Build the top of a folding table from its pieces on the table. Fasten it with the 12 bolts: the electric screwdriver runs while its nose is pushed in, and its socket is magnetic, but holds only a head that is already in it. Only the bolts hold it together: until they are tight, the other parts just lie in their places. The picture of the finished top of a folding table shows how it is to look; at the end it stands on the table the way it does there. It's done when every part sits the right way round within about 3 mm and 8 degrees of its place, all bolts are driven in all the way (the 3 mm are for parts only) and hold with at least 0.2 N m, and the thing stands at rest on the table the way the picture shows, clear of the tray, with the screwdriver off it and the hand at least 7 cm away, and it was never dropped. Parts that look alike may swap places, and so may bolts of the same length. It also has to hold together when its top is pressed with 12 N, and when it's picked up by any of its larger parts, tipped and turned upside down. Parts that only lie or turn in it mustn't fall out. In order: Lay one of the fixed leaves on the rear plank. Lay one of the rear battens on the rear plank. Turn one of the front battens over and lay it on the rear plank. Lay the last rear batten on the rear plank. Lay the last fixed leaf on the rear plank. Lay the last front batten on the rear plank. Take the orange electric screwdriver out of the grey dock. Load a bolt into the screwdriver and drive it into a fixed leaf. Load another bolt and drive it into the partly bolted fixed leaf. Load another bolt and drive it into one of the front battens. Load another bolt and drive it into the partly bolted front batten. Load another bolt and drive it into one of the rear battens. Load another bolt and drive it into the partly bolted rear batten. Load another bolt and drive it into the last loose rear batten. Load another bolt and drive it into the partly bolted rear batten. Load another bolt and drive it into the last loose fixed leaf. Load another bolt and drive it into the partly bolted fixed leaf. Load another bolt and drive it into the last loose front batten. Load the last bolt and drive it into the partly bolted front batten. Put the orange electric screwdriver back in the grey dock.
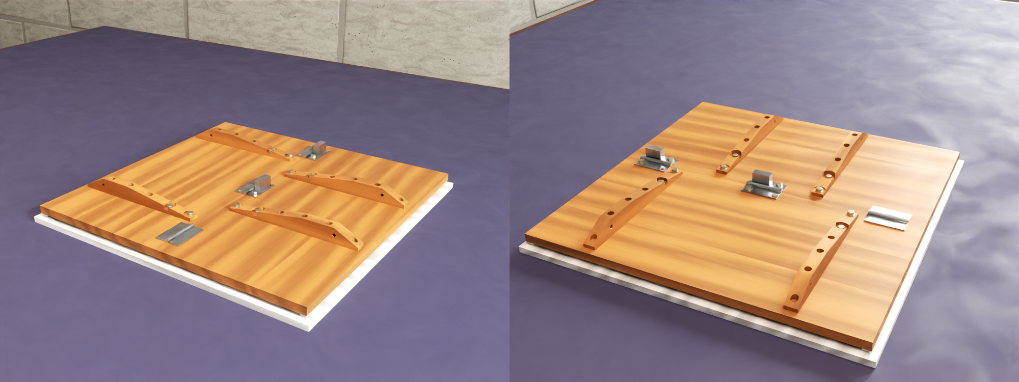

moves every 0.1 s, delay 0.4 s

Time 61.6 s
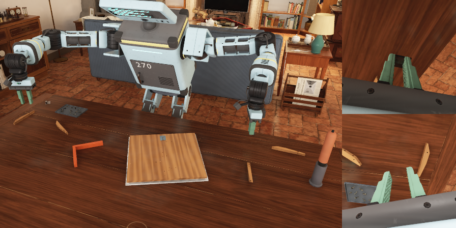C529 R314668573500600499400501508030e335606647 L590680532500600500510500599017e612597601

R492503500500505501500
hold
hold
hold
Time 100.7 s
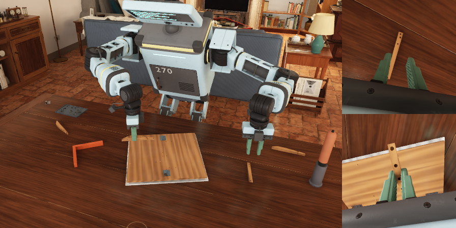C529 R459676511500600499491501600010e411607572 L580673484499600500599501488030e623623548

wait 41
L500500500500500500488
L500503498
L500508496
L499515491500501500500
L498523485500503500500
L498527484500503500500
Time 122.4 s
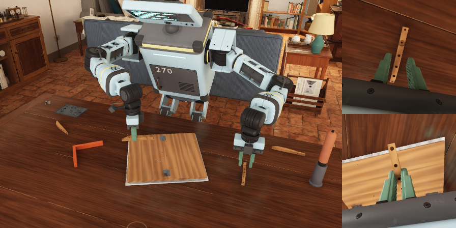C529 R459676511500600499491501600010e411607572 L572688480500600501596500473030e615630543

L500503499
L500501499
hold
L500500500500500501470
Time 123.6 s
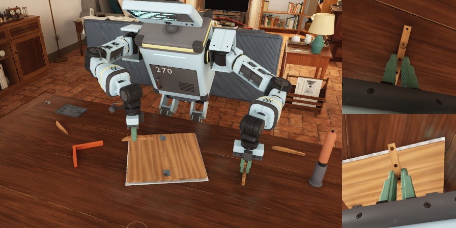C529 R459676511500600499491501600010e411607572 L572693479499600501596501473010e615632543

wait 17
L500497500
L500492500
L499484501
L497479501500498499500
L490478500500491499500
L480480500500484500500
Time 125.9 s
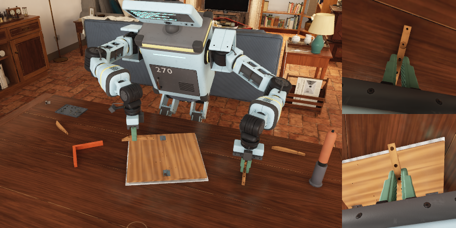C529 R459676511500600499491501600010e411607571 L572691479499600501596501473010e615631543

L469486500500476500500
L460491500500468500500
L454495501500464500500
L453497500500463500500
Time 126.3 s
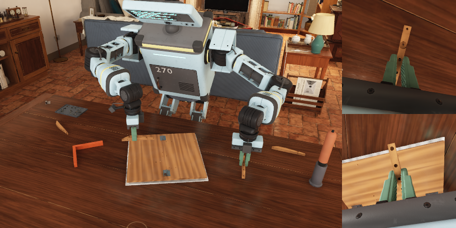C529 R459676511500600499491501600010e411607572 L569683479500600500598500483010e615629542

L452497500500462500500
L452497500499461500500
L453498500499461501500
L453498500500461501500
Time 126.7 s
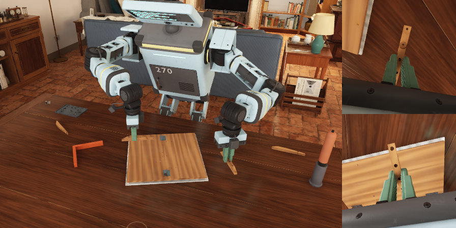C529 R459676511500600500491501600010e411607571 L549679480500600500593500537010e602632535

L453497500500461500500
L453497500500462500500
L456497500500465500500
L461497500499469500500
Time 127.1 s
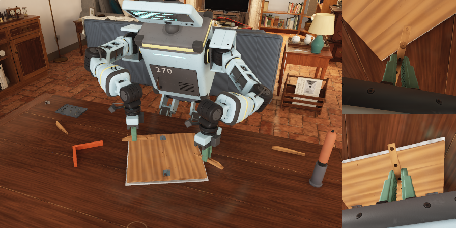C529 R459676511500600499491501600010e411607571 L528678480499600500556501583010e586635529

L471497500499476500500
L481499501500485501500
L491499500500492501500
hold
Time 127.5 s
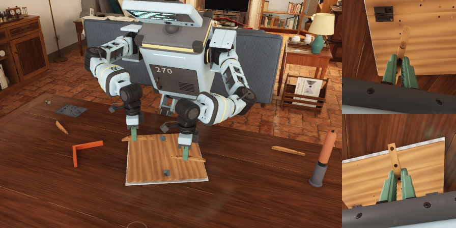C529 R459676511500600500491501600010e411607571 L508676481500600500506501600010e569636526

hold
hold
hold
hold
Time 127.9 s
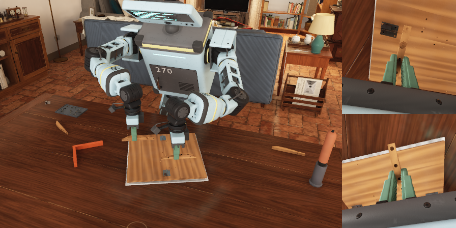C529 R459676511500600499491501600010e411607572 L503676481499600499491500600010e564636526

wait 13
L500501500
L503504500
L507508501
L511513502
L514517502500500499500
L514518501
L510517501
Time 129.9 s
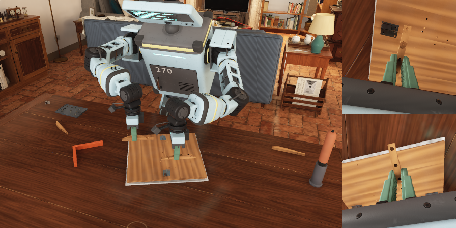C529 R459676511500600499491501600010e411607572 L504677481499600499491501600010e566637526

L505513500
L502509500
L500505500
L500503500
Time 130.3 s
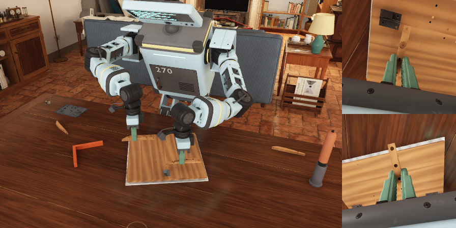C529 R459676511500600499491501600010e411607572 L510684481500600499491501600010e571640528

L500502500
L500502500
hold
hold
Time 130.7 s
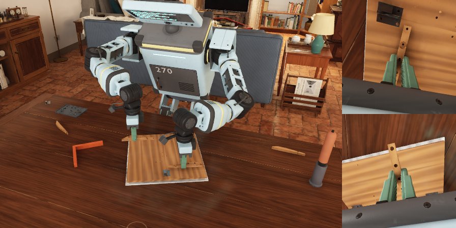C529 R459676511500600499491501600010e411607572 L510688482500600499491501600010e571641528

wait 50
L500502500500500500514
L500502500500500500511
hold
hold
L500498500
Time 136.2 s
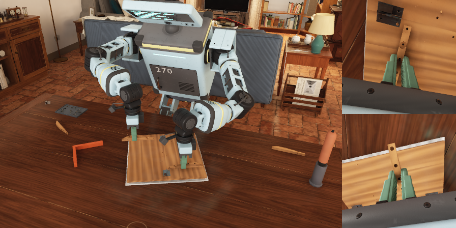C529 R459676512500600499491501600010e411607572 L510688481499600499491501600010e571642528

L500494500
L500489500
L501483500
L504478501500497500500
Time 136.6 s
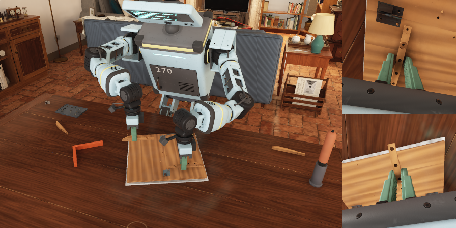C529 R459676511500600499491501600010e411607572 L510689481500600499491501600021e571642528

L512478504500492500500
L522481506500487500509e524490501
L535488508500480500500e537488504
L543495510501474500500
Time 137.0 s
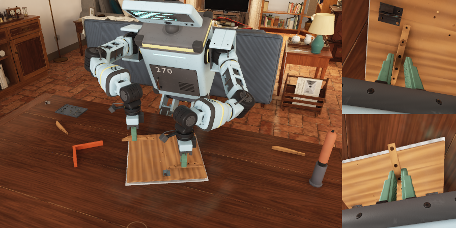C529 R459676511500600499491501600010e411607572 L511683481500600499490501600021e572639527

L548499511501471500500
L549499511500470500500
L551499512500469500500
L551499512501469500500
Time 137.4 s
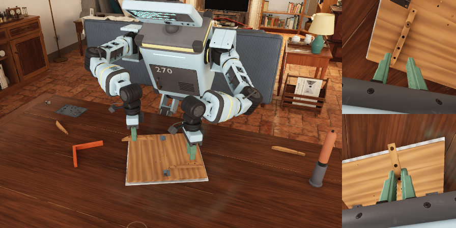C529 R459676511500600499491501600010e411607572 L523676484500600498466501594030e587636529

L551499512501470500500
L550499513501470500500
L550500513500470500500
L550500513500470500500
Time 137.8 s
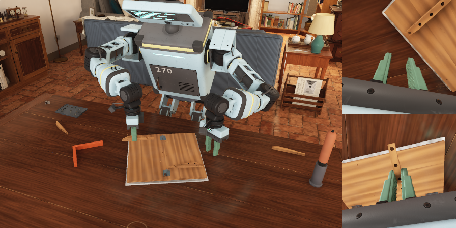C529 R459676511500600499491501600010e411607572 L545675489500600499427501569030e606635538

L550500512501469500500
L549499512501469500500
L549499512500470500500
L550499511500470500500
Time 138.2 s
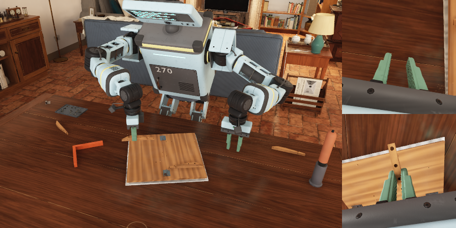C529 R459676511500600499491501600010e411607572 L567675495500600499404500529030e623630551

L550499511500470500500
L551499511500469499500
L551499512500469500500
L550499512500470500500
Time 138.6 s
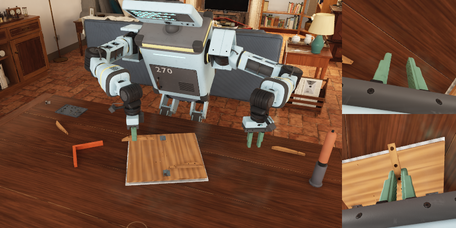C529 R459676511500600499491501600010e411607572 L589675499500600499402500482030e635618564

L550499511500470500500
L549499511500471500500e503481517
L545499510500473500500
L537499509500478500500
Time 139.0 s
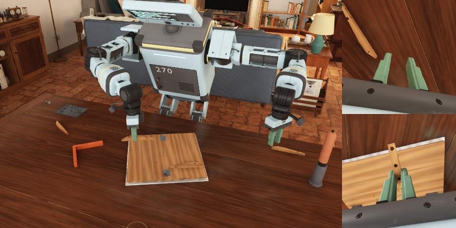C529 R459676511500600499491501600010e411607572 L611674504500600499421500439030e641602576

L527499507501484500500
L515500504501491500500
L507500501500496499500
hold
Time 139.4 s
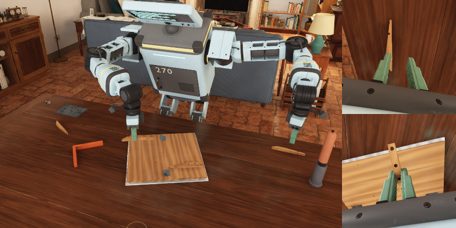C529 R459676512500600500491500600010e411608571 L630674508500600499450500414030e642596581

hold
hold
hold
hold
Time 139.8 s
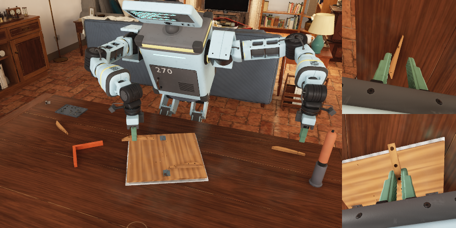C529 R459676511500600499491501600010e411608572 L638674510501600500465500406030e642594583

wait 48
L500500500500500500488
L498502501
L494505503
L489511507
L483517510500501500500
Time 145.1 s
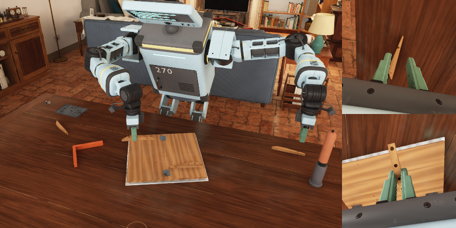C529 R459676511500600499491501600010e411608571 L638674510501600500465500406029e642594583

L479520511
L477523512
L480522510
L486519507
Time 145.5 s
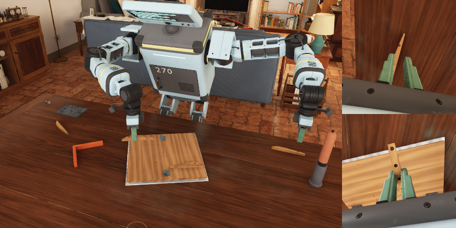C529 R459676511500600499491501600010e411608571 L635676511501600500465500406018e642593583

L492515505
L497510502
L499506500500501500500
L500503500
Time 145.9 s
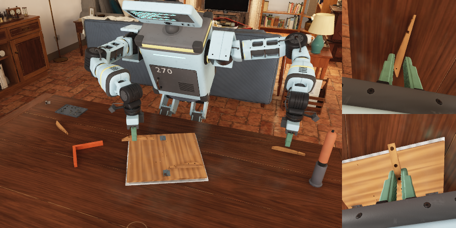C529 R459676511500600499491501600010e411608571 L625687517501600500464500407018e641594582

L500502499
L499502497
L498502496
L498503495
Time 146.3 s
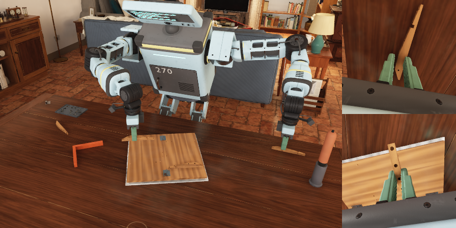C529 R459676511500600499491501600010e411608571 L624690517501600500463500407018e641595581

L498503495
L499503496
L499501497
L498500497500500500512
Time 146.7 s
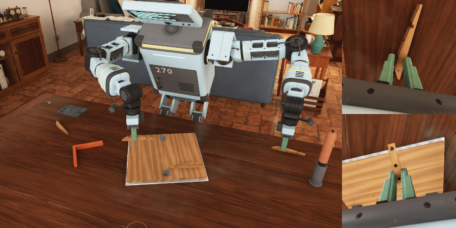C529 R459676511500600499491501600010e411608571 L623691516501600500463500407018e641597580

L499498498
L500496499
L501492499
L502487499
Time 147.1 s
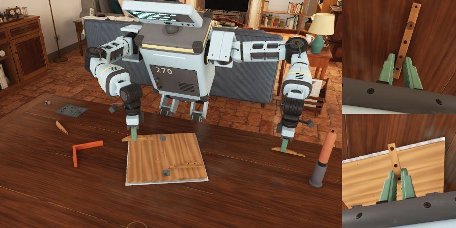C529 R459676511500600499491501600010e411608571 L623691514501600500463500407019e641598579

L507485497
L514486494
L519488491
L521489490
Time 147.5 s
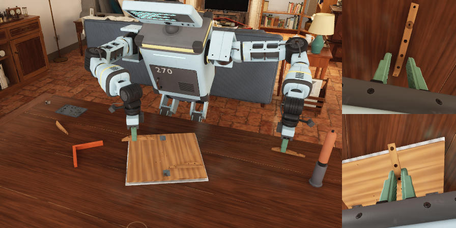C529 R459676511500600499491501600010e411608571 L623690514501600500463500407030e641598580

L519490491
L515492494
L510495496
hold
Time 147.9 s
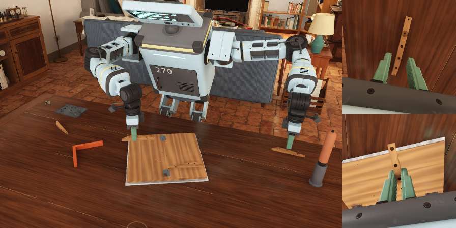C529 R459676511500600499491501600010e411608571 L629683511501600500463500407030e641596581

hold
hold
hold
hold
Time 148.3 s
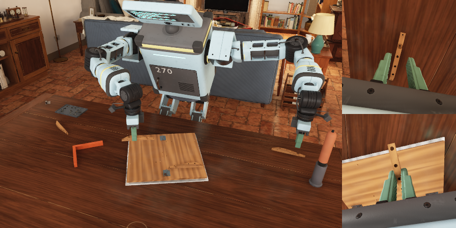C529 R459676511500600499491501600010e411608571 L635680508501600500463500407030e641597580

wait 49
L499501500
L496505501e501504501
L493509503
L491514504
L490518505
L492518504500501500500
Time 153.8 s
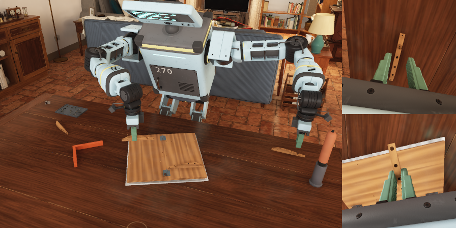C529 R459676511500600499491501600010e411607571 L635680508501600500463500407030e641597580

L495515502
L498512501
L499510501
L500507500
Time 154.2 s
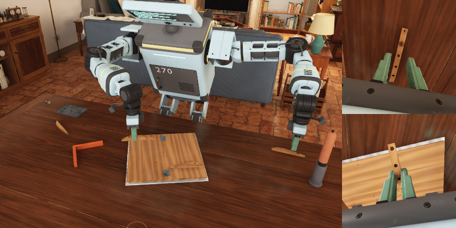C529 R459676511500600499491501600010e411607572 L631687510501600500463500407030e641599579

L500504500
hold
hold
L500500500500500500470
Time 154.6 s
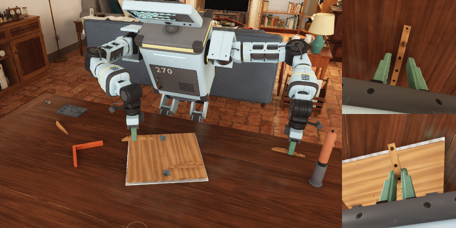C529 R459676511500600499491501600010e411607572 L630692511501600500462500407030e641601578

hold
hold
hold
hold
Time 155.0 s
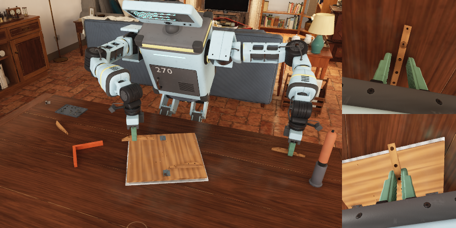C529 R459676511500600499491501600010e411607572 L630693511501600500462500407029e641601578

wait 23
L500498500
L500495500
L500489500
L500484500
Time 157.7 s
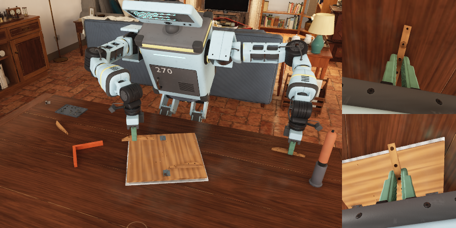C529 R459676511500600499491501600010e411607572 L630693511501600500462500407010e641601578

L500481500
L500480500
L500483500
L500489500
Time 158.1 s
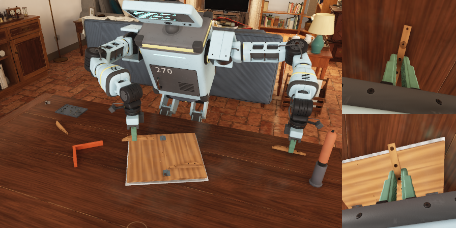C529 R459676511500600499491501600010e411607572 L630688511501600500462500407010e641599579

L500494499
hold
hold
hold
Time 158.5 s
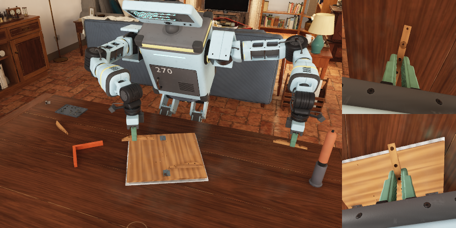C529 R459676511500600499491501600010e411607572 L630681511501600500462500407010e641596581

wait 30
R501501500
R504504501
R508509501
R513514502
R515517503500500501500
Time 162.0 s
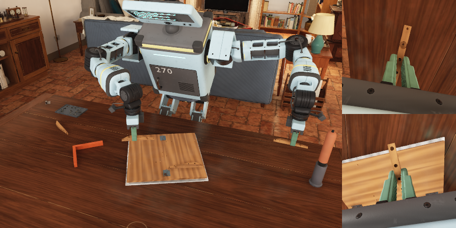C529 R459676511500600499491501600010e411608571 L630681510501600500462500407010e641596581

R514518503
R510515502
R505512501
R502508500
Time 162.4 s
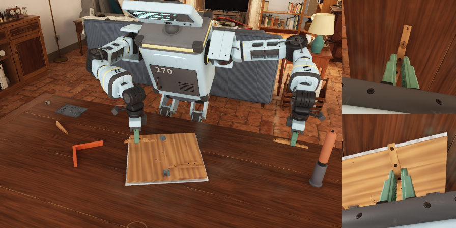C529 R462680512500600500491500600010e413610571 L630680510501600500462500407010e641596581

R500506500
R500504500
hold
R500501500
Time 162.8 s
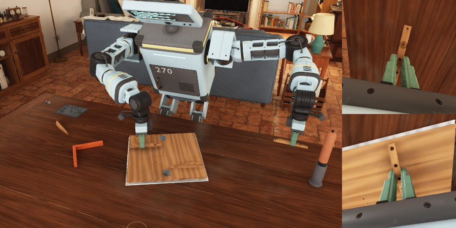C529 R467687513499600500491500600010e417614569 L630681510501600500462500407010e641596581

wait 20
R500501500500500500515 L497500501500502500500
R500501500500500500511 L491499501500505500500
R500499500 L482499502500510500500
R500494500 L471499503500517500500
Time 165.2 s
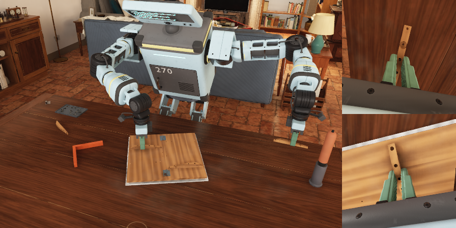C529 R467688513500600500491500600010e417614569 L630681511501600500462500407010e641596581

R500488500 L461499503500523500500
R499481500 L454499504501526501500e500513493
R495477503 L450498505501528501500
R489479508500501500500 L451498505500528500500
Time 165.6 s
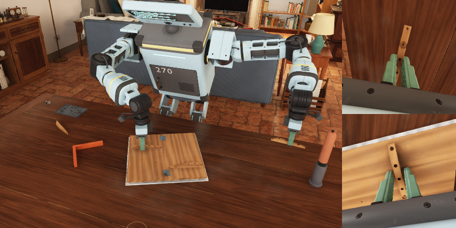C529 R467688513500600500491500600021e417614569 L626680511501600500455500411010e641596581

R480484514500502500531 L451499505500528500500
R471490521501503500500 L451499505500529500500
R465495526501504500500 L452499505500528500500
R461498529500504500500 L451499506500528501500
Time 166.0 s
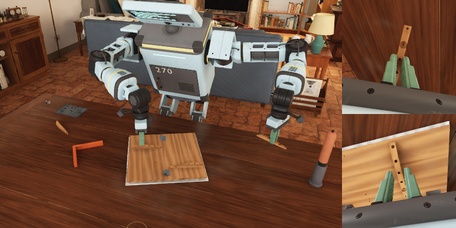C529 R466680514500600499491501600021e412609571 L604680514501600500421501439010e641602576

R460500530500504500500e461493528 L451499506500529501500
R460500531501504500500 L451499505500529500500
R461499530501504500500 L452499505500528500500
R460500530501504500500 L452500505500528500500e471531469
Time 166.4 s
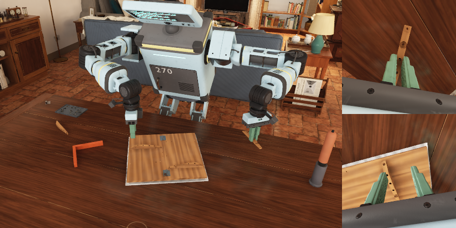C529 R452676524499600499496500600052e396605580 L582679516501600500402501478010e637615568

R460499529500504500500 L451498504500528500500
R460499530500504500500e472497539 L449498505500528500500
R460498529500504500500 L450499505500528500500
R460499529501504500500 L451500505500528500500e461512470
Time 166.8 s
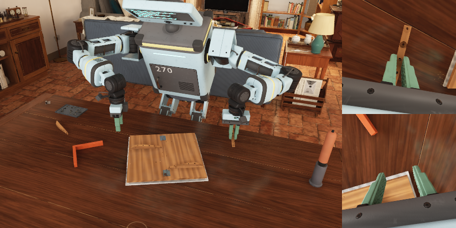C529 R437676536500600500501500600052e384604591 L563679519500600500401500517010e630627558

R460502531501505500500e479502543 L451500505500528500500e461503468
R460499529500505500500 L452496504500528501500e461497472
R459498529500504500500 L451495505500529501500e459492475
R459500531501504500500 L451498505500529500500e457491478
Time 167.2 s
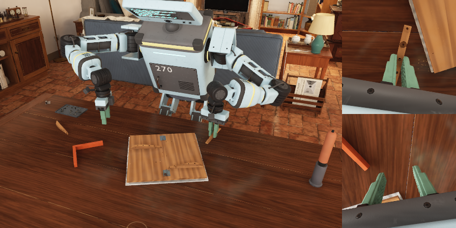C529 R417675551500600499508501600052e369604613 L539678522500600500421500562010e609638542

R460500530501504500500 L454498505500527500500
R460500530500504501500 L459499505500524501500
R460500530500504501500 L468499503500519501500
R460500529500504500500 L478498502500513501500e480494493
